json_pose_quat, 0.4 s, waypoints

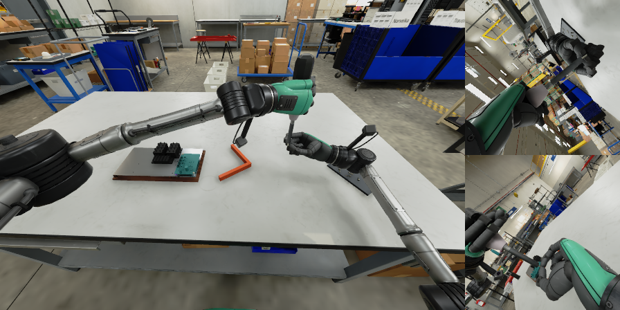R 568 -149 128, -33 94 7, 94 33 0, 0, tips 17 38 107, 19 53 108, 7 45 63, -10 43 56, -22 42 51. L 621 -160 266, 92 -38 -6, 38 92 8, 0, tips 16 -62 116, 22 -47 118, 4 -32 116, -10 -37 74, -23 -36 72. Base. Head 2 29. Camera 200 2 434, 73 2 -69, 3 -100 -1
{"right": {"position": [0.568, -0.149, 0.128], "rotation": [0.597, -0.393, -0.557, -0.422], "gripper": 0.000, "thumb": [0.017, 0.038, 0.107], "index": [0.019, 0.053, 0.108], "middle": [0.007, 0.045, 0.063], "ring": [-0.010, 0.043, 0.056], "little": [-0.022, 0.042, 0.051]}, "left": {"position": [0.621, -0.160, 0.266], "rotation": [0.679, 0.171, 0.707, -0.105], "gripper": 0.000, "thumb": [0.016, -0.062, 0.116], "index": [0.022, -0.047, 0.118], "middle": [0.004, -0.032, 0.116], "ring": [-0.010, -0.037, 0.074], "little": [-0.023, -0.036, 0.072]}, "base": [0.000, 0.000, 0.000], "head": [0.027, 0.505]}

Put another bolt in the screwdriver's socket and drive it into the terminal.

{"right": {"position": [0.567, -0.149, 0.129], "gripper": 0.003, "thumb": [0.017, 0.034, 0.106], "index": [0.018, 0.060, 0.108], "middle": [0.007, 0.044, 0.069], "ring": [-0.010, 0.041, 0.062], "little": [-0.021, 0.040, 0.054]}, "left": {"position": [0.620, -0.160, 0.267], "rotation": [0.678, 0.174, 0.707, -0.102], "gripper": 0.001, "thumb": [0.024, -0.073, 0.110], "index": [0.019, -0.036, 0.112], "ring": [-0.010, -0.040, 0.066], "little": [-0.021, -0.039, 0.059]}}
